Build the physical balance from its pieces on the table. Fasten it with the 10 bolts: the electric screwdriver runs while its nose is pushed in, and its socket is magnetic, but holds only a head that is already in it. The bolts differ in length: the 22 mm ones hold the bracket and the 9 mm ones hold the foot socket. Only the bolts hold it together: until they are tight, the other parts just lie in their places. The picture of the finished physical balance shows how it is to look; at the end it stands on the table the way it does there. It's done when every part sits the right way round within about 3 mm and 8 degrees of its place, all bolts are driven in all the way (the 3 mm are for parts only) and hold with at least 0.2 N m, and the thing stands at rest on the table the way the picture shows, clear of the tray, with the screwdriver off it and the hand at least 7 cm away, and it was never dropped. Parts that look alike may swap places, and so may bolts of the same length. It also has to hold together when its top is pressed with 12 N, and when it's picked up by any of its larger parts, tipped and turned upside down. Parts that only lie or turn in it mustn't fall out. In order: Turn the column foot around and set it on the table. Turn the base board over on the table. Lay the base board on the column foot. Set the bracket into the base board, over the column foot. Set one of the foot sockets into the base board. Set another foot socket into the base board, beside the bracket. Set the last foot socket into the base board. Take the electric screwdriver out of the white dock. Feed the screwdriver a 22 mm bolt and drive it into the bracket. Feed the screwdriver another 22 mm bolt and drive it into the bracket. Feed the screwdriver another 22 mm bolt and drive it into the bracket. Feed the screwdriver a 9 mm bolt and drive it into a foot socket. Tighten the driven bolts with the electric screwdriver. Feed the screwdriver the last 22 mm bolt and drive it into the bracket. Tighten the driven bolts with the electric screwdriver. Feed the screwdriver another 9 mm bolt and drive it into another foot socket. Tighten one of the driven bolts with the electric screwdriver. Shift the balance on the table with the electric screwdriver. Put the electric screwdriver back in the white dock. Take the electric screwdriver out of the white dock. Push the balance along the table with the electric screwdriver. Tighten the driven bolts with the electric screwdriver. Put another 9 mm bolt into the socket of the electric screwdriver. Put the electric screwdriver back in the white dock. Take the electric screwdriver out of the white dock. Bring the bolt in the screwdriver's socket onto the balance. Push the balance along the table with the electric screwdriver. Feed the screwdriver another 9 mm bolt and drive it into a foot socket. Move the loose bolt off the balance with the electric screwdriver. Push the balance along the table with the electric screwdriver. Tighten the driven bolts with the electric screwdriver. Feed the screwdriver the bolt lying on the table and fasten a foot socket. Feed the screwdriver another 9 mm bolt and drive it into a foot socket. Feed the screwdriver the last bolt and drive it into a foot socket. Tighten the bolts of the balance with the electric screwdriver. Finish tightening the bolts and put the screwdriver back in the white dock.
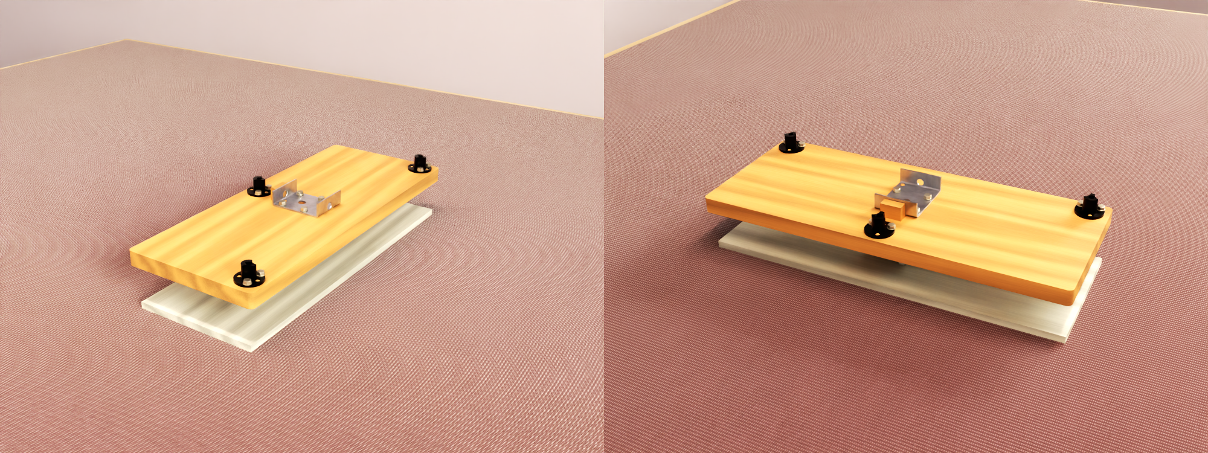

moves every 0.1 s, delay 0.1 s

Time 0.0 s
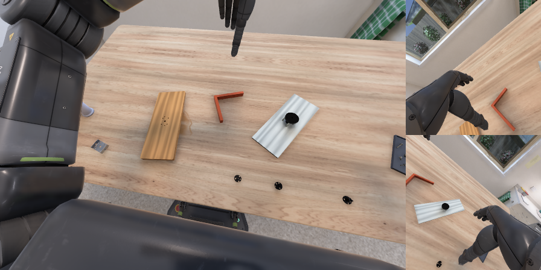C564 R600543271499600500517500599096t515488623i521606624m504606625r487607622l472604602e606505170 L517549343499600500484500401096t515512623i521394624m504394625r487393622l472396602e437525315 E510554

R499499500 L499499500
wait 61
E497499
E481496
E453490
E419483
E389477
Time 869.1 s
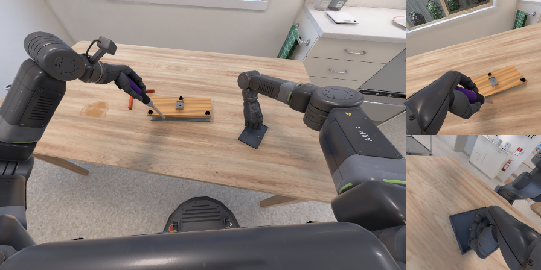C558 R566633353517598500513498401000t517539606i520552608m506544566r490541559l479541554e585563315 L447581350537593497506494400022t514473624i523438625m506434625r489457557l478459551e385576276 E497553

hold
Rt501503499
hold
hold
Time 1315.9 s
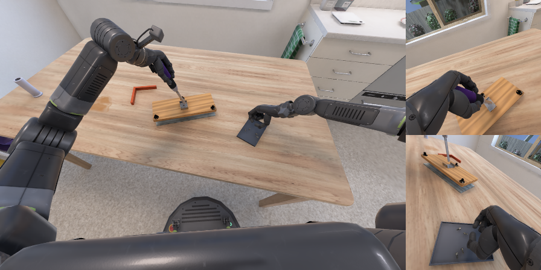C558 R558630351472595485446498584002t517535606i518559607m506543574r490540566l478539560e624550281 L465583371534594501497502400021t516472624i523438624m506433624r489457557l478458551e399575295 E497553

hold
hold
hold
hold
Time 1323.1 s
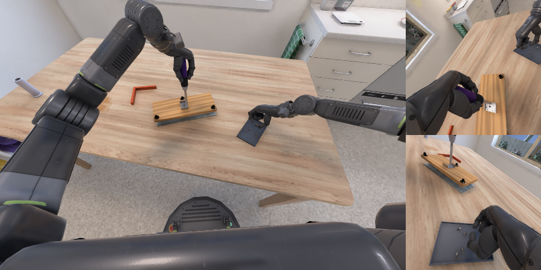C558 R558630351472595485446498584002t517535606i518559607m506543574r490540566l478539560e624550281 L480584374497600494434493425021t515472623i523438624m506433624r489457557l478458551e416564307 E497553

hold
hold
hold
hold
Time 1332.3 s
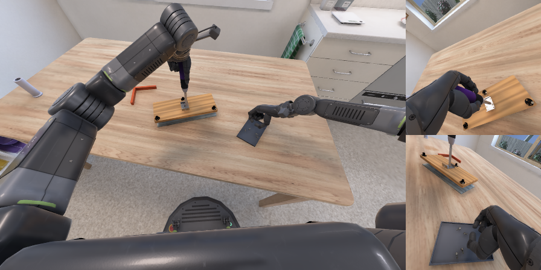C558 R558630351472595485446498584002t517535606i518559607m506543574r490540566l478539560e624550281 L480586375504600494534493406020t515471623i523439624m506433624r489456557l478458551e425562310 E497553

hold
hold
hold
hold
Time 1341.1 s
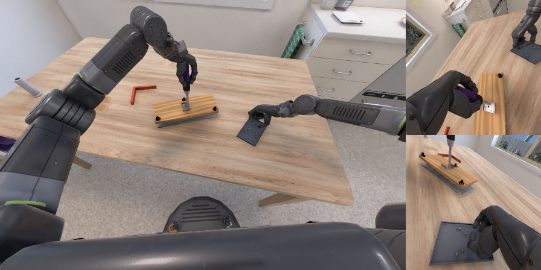C558 R558630351472595485446498584002t517535606i518559607m506543574r490540566l478539560e624550281 L482587371496600493433493426019t516471623i523439623m506433624r489457556l478458551e414564306 E497553

L500495498
L500493499
L500492499
L499494499t497481493
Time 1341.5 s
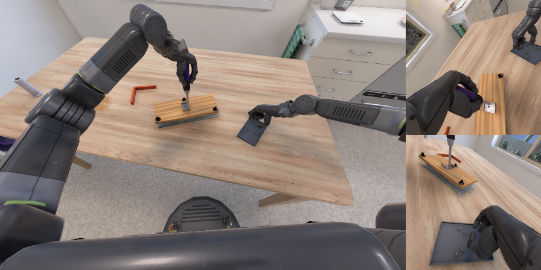C558 R558630351472595485446498584002t517535606i518559607m506543574r490540566l478539560e624550281 L483586371497600493433493426019t516471623i523439623m506433624r489457556l478458551e414563306 E497553

hold
hold
hold
hold
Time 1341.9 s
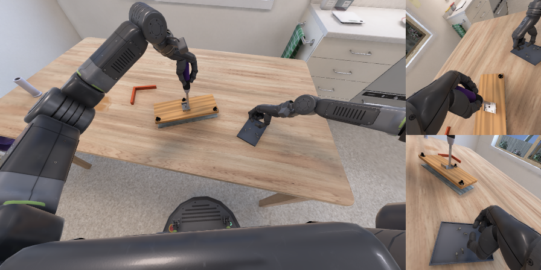C558 R558630351472595485446498584002t517535606i518559607m506543574r490540566l478539560e624550281 L483585371497600493433493426019t516470623i523439623m506433624r489457556l478458551e414563307 E497553

hold
hold
hold
hold
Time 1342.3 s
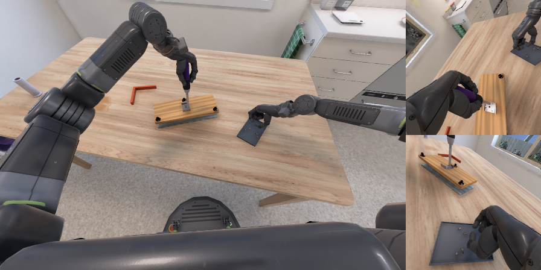C558 R558630351472595485446498584002t517535606i518559607m506543574r490540566l478539560e624550281 L483585371497600493434493426019t516471623i523439623m506433624r489457556l478458551e414563307 E497553

hold
Li500501500
hold
hold
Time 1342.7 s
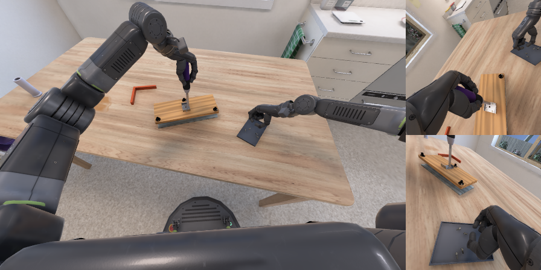C558 R558630351472595485446498584002t517535606i518559607m506543574r490540566l478539560e624550281 L483585371497600493434493426019t516470623i523439624m506433624r489457556l478458551e414563307 E497553

hold
hold
hold
hold
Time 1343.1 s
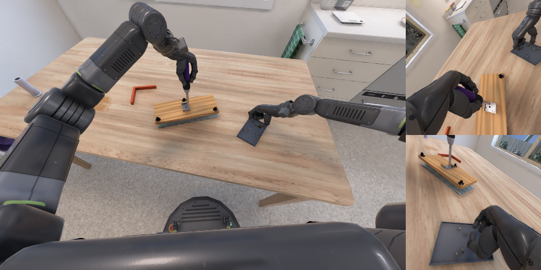C558 R558630351472595485446498584002t517535606i518559607m506543574r490540566l478539560e624550281 L483585371497600493434493426019t516470623i523439624m506433624r489457556l478458551e414563307 E497553

Lt496481494
hold
hold
hold
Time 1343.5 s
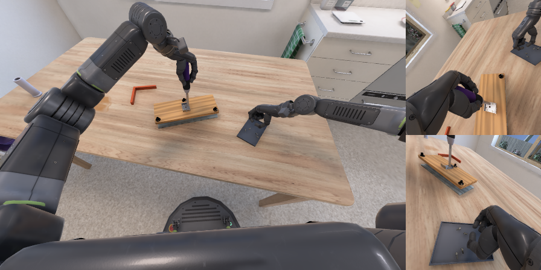C558 R558630351472595485446498584002t517535606i518559607m506543574r490540566l478539560e624550281 L483585371497600493434493426019t516471623i523439624m506433624r489456556l478458551e414563307 E497553

hold
L500498498
L502499495
L503499493
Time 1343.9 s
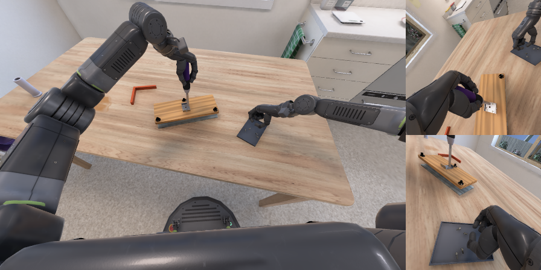C558 R558630351472595485446498584002t517535606i518559607m506543574r490540566l478539560e624550281 L483585370497600493434493426019t516471623i523439624m506433624r489456556l478458551e414563307 E497553

L501499495
hold
hold
hold
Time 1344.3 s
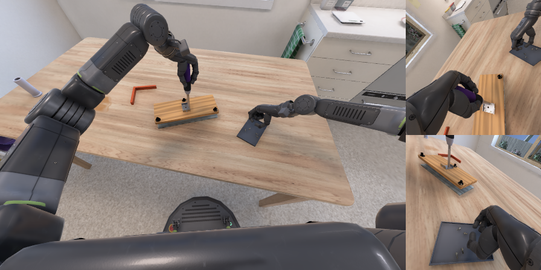C558 R558630351472595485446498584002t517535606i518559607m506543574r490540566l478539560e624550281 L483586369497600493434493426019t516471624i523439624m506433624r489456556l478458551e414563306 E497553

hold
hold
Lt496481493
hold
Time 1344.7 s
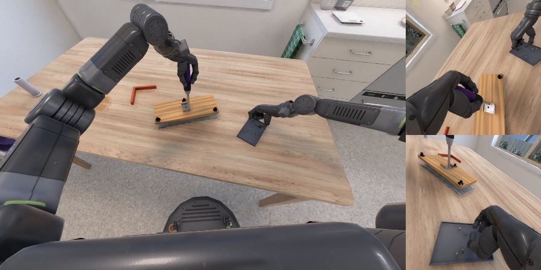C558 R558630351472595485446498584002t517535606i518559607m506543574r490540566l478539560e624550281 L483586369497600493434493426019t516471623i523439624m506433624r489456556l478458551e414563306 E497553

hold
hold
hold
hold
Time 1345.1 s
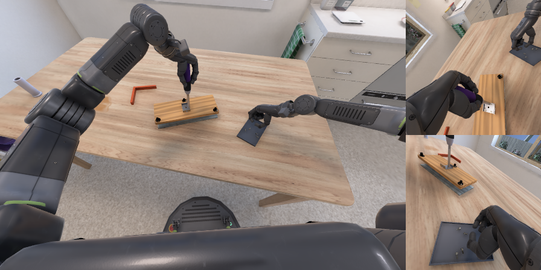C558 R558630351472595485446498584002t517535606i518559607m506543574r490540566l478539560e624550281 L484586369497600493434493426019t516471623i523439624m506433624r489456556l478458551e414563306 E497553

hold
hold
hold
hold
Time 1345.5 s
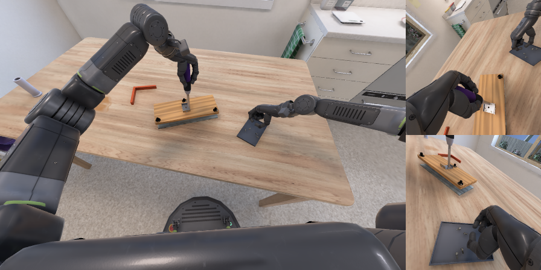C558 R558630351472595485446498584002t517535606i518559607m506543574r490540566l478539560e624550281 L484585369497600493434493426019t516471623i523439624m506433624r489456556l478458551e414563306 E497553

L500499498
L500499496
L500500497
L499500498
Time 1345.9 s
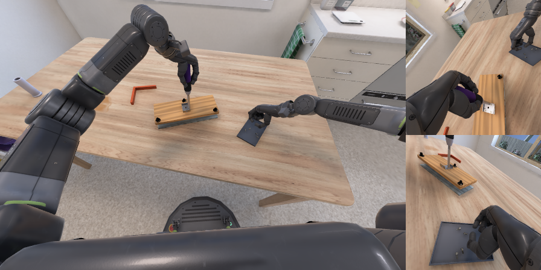C558 R558630351472595485446498584002t517535606i518559607m506543574r490540566l478539560e624550281 L484586369497600493433493426019t516471623i523439624m506433624r489456556l478458551e414564306 E497553

L499501499500495500500
L500500500500489500500
L500500501500484500500
L500500501501481500500e501497501
